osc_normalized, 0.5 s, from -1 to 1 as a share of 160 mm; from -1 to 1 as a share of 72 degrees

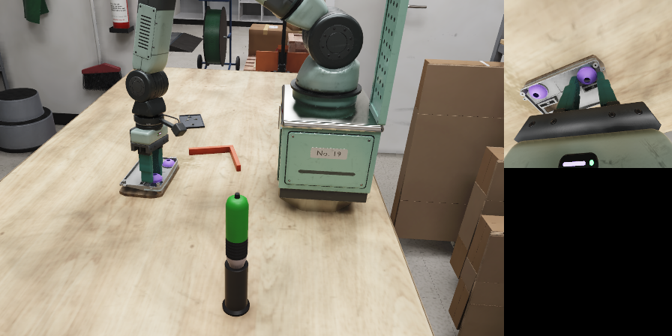R 409 38 46, 1 10 -99, 23 97 10, 34. Camera 110 936 563, 5 -88 -47, -100 -7 3

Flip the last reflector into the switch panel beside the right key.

[-0.006, -0.001, -0.024, 0.000, 0.000, 0.000, 0.40]
